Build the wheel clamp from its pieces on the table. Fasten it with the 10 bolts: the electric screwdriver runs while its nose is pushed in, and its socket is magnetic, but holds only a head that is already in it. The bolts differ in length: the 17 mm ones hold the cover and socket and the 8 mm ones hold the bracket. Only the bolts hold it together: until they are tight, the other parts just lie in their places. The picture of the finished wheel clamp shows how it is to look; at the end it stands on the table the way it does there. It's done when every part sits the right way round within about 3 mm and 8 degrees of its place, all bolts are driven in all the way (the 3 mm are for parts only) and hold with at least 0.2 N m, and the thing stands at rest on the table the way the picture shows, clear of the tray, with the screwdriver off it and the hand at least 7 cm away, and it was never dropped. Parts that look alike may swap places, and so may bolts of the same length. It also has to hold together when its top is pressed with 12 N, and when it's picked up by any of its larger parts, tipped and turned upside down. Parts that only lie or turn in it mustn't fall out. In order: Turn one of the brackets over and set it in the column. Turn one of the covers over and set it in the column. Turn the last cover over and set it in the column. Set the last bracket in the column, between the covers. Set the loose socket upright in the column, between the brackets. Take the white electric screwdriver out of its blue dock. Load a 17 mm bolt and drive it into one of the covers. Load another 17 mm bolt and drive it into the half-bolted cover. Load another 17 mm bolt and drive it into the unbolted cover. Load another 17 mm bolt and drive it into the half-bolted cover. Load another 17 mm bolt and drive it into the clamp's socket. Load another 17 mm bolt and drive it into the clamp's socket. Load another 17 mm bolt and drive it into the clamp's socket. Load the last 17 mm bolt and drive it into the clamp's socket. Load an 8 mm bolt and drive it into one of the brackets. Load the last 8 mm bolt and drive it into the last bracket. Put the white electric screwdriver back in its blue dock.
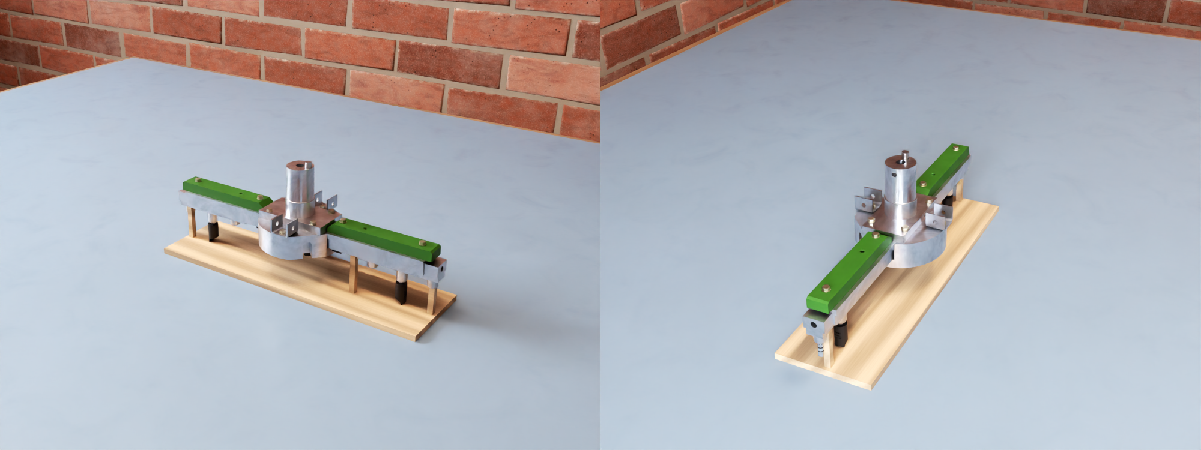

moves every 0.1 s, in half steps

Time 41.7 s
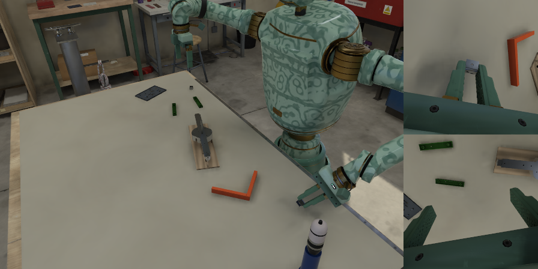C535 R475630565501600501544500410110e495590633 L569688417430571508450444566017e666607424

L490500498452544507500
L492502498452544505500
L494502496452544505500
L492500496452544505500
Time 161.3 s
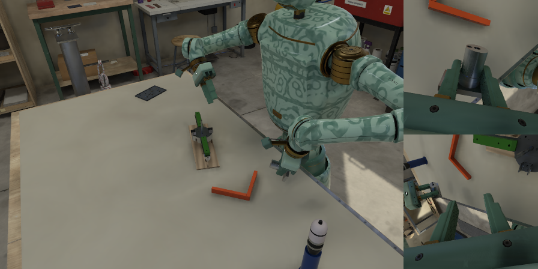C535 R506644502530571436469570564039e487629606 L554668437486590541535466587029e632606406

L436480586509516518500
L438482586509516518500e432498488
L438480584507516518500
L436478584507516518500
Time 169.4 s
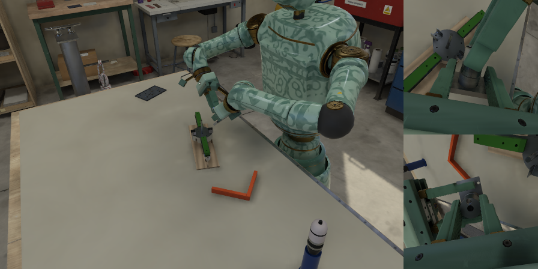C535 R509651496530570435471571564026e488634601 L510655497469571563578481560042e578609412

R500498502
L506490490
L513474476
L519464461498498500500
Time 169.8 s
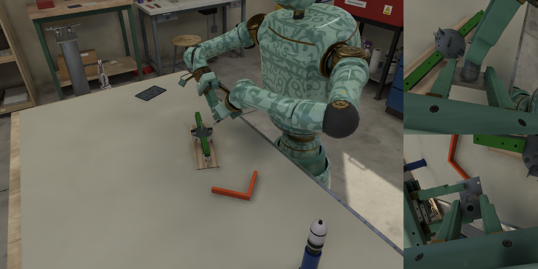C535 R509651497530570435471571564026e488634602 L511652494468571563578481560042e581608411

L525460449498496496500
L530466433496494492500
L534478419492490486500
R498498502502492510500 L537486411491486482500
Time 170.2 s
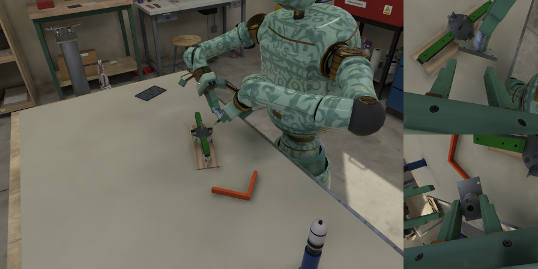C535 R509651497530571436470571564026e488634602 L518646478470576558572479566042e593604406

R492498506501482522500 L537490405491484480520
R484496510501470532500 L537490403491484480500
R480494513503462542500 L537490403491484480500
R476494515507456548500 L537490403489482480500e548478497
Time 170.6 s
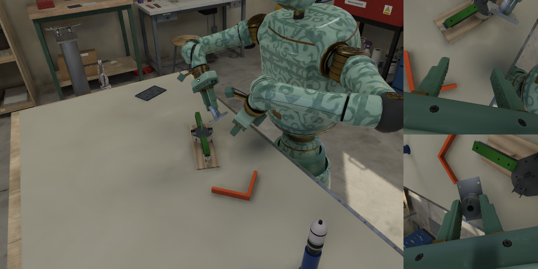C535 R505651499524579444438557554026e485627600 L525643457475584549560474576062e606601404

R475494517509452548500 L539492401489482480500
R475492517509448544500 L539492401489482480500
R475492517509448542500 L539492403487482482500
R473492517511446540500 L539490401487480482500
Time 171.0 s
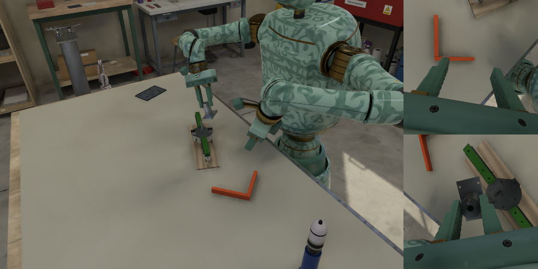C535 R499651504514589457407527525026e482615597 L533641435480590538545474585062e615598404

R473492517513444538500 L539490399486480484500
R476498515515448534500 L539492399486480484500
R480506513515454530500 L537492401486480484500
R486518510509468520500 L535490401486480484500
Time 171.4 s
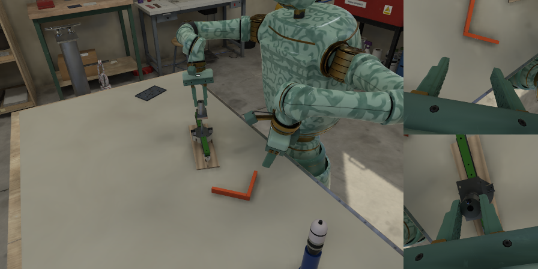C535 R493652507505596471400502491026e481605594 L541640414486595527528477593062e621597404

R494528506504486508500 L537488399484480486500
R500522502 L537488401484478486500
R502508500 L537490401484478486500
R502500500 L539490399484480488500
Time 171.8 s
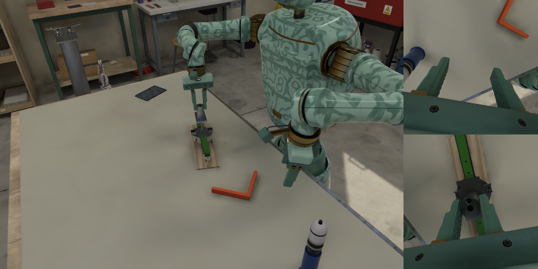C535 R492656507504596472401501488026e481606593 L549637392492598516511485598062e622595405

L539490399484480488500
L539490401484478488500e492482502
Re498504500 L539488403482478489500
L537494411482480491500e486486502
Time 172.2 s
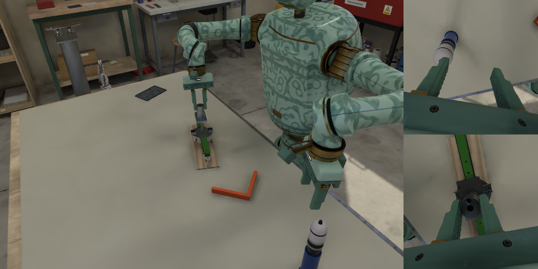C535 R493656508504596472401501488026e481606593 L557635371498600504495495600062e620593405

L530508421486482492500
L518514446490490494500
L511530476494496496500
L502524494
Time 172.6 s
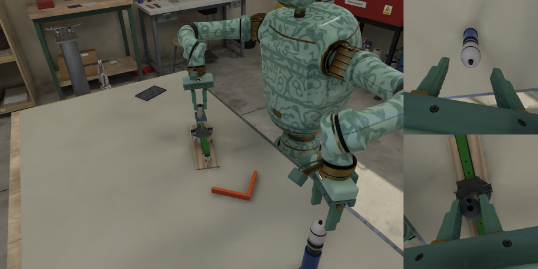C535 R492656507504596472401501488026e481605593 L560640362501600499488501599062e618593405

hold
hold
hold
hold
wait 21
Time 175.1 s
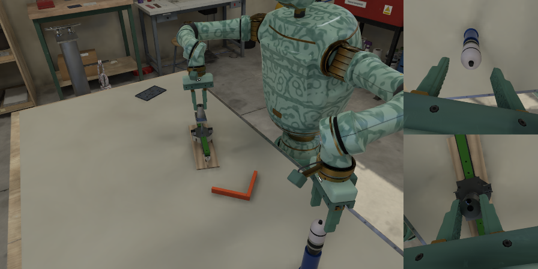C535 R492656507504596472401501488026e481605593 L560640362501600499488501599062e618593405

R502502502
R502506502
R502508502
R500506502
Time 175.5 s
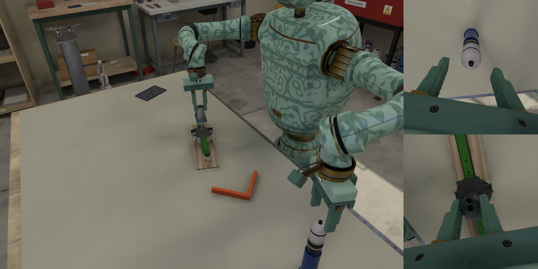C535 R493657508504596472401501488026e481606593 L560640362501600499488501599062e618593405

R500504500
hold
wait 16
R502504502
hold
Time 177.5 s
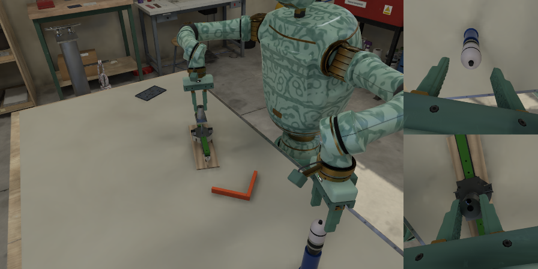C535 R493657508504596472401501488026e481606594 L560640362501600499488501599062e618593405

hold
R502502502
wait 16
R502502504
hold
hold
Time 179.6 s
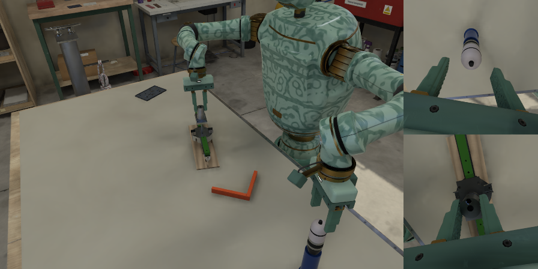C535 R493657508504596472401501488026e481607594 L560640362501600499488501599062e618593405

hold
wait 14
R502502502502498500500
R502506502
R502508502
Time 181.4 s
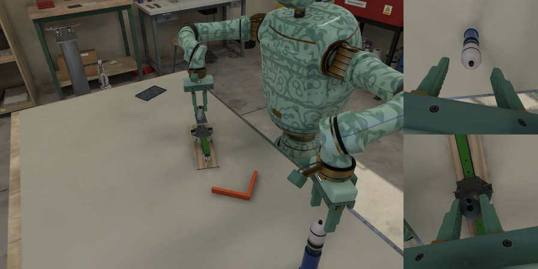C535 R493658508504596472401500487026e481607594 L560640362501600499488501599062e618593405

R502506502
R502508502
R502508502502500498500
R502510502
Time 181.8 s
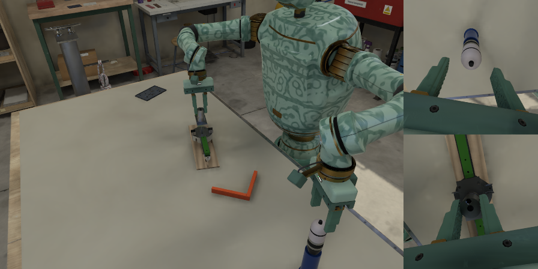C535 R493660508504596472401501487026e481608594 L560640362501600499488501599062e618593405

R502510502
R502508502
R502508502
R502510502
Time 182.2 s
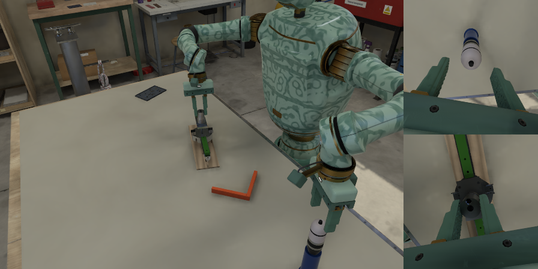C535 R493662508505596473401501487026e481609594 L560640362501600499488501599062e618593405

R502510502
R502508502
R502508502
R502510502
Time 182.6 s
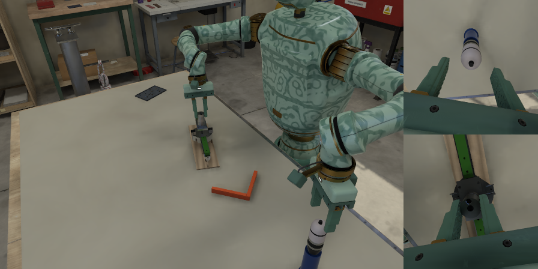C535 R493665508505596473401501487026e482610594 L560640362501600499488501599062e618593405

R502510502
R502508502
R502508502
R502508502
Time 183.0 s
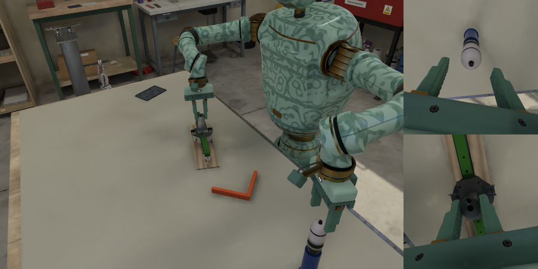C535 R493667508504596472401501487026e482612594 L560640362501600499488501599062e618593405

R502510502
R502510500
R502510500
R502508500
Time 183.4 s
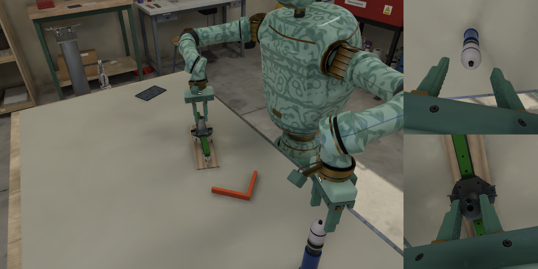C535 R493670508505596473401501487026e482613593 L560640362501600499488501599062e618593405

R502508502
R502510502
R502510502
R502508502
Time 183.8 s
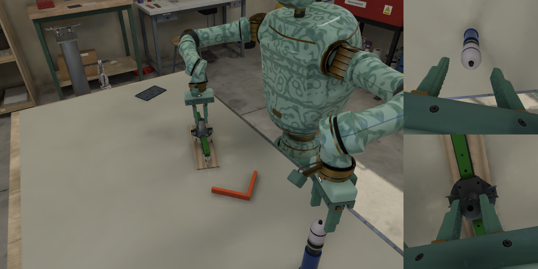C535 R493672508504596473401501487026e482614593 L560640362501600499488501599062e618593405

R502506502
hold
hold
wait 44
R502502500500500500515
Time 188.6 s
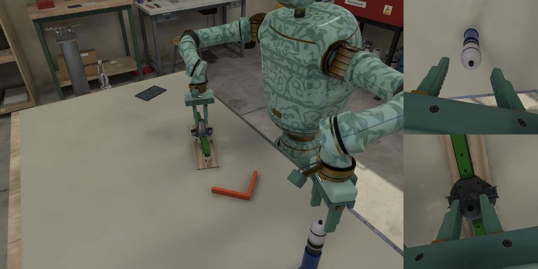C535 R493673508504596473401501487026e482615593 L560640362501600499488501599062e618593405

R502502500500500500513
hold
hold
R500494502 L500504500
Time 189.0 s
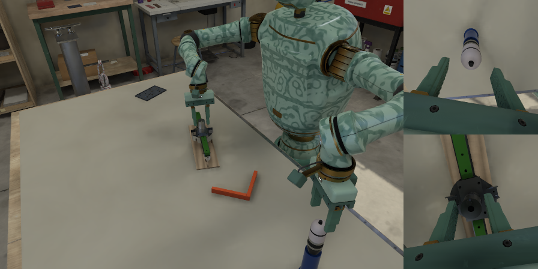C535 R493673508504596473401501487039e482615593 L560640362501600499488501599062e618593405

R500478504 L500520502
R500462506 L500538502
R500450508 L502550502
R500446508 L502554502
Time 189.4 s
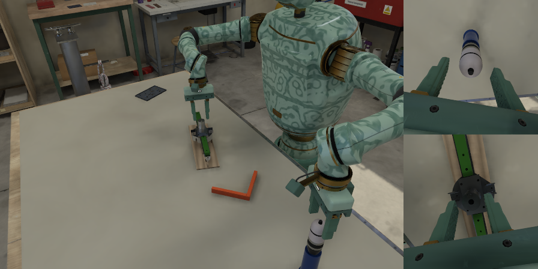C535 R493666509504596472401501487039e482611595 L560648362501600499488501599062e619596404

R500452508 L502556502
R500464506 L502554502
R500482502 L500542502
R500494500 L500528500
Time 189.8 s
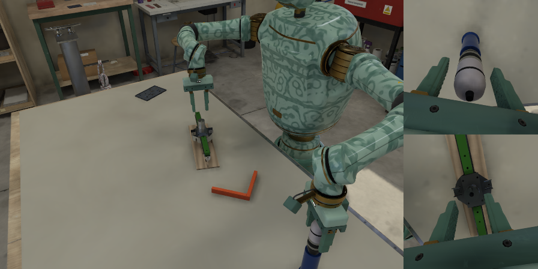C535 R492658510504596473401501487039e481607596 L560659362501600499488501599062e619600404

L502514500
hold
hold
L500496500500498500460
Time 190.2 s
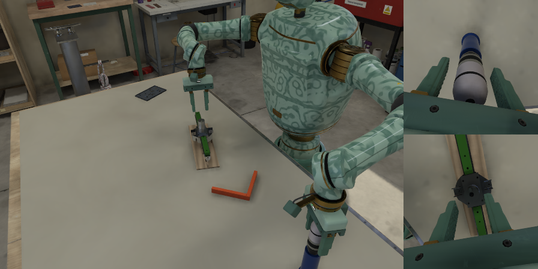C535 R492658510504596473401501487039e481607595 L560661362501600499488501599062e619600404

L500498500500498500460
L500498502500500500460
hold
hold
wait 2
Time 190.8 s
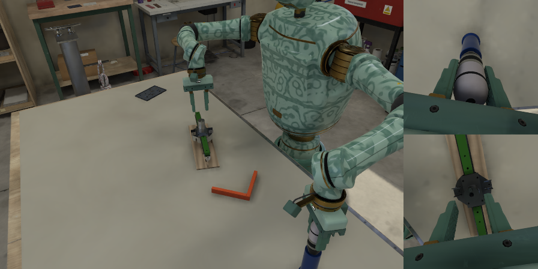C535 R492658510504596473401501487039e481607595 L560661362501600499488502599036e619600404

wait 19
L500494502
L500474500
L500450500
L502432500
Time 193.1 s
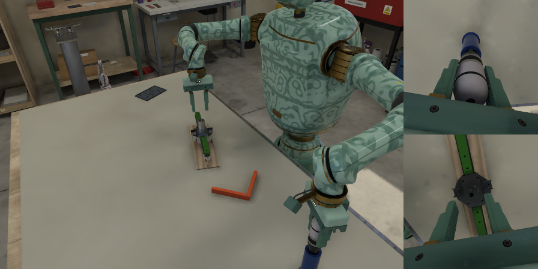C535 R492658510504596473401501487039e481607595 L560656362501600499488501599036e619599404

L502426500
L500424500
L500424502
L500424502
